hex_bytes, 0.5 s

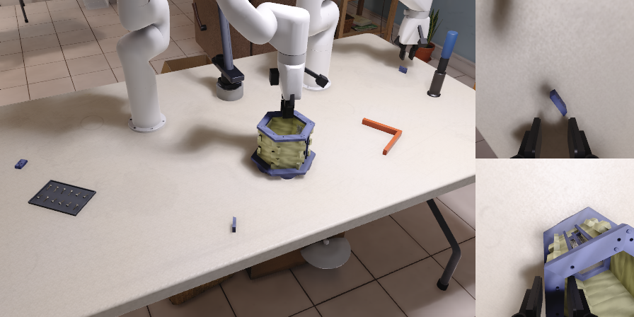R 144 662 1088, 0 100 0, 8 0 -100, 27. L 672 734 1617, -1 100 0, -100 -1 -7, 28. Camera 1572, 0 62 79, 100 0 0

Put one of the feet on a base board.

800800800800800800B327C587D8247FF7FE373BD6
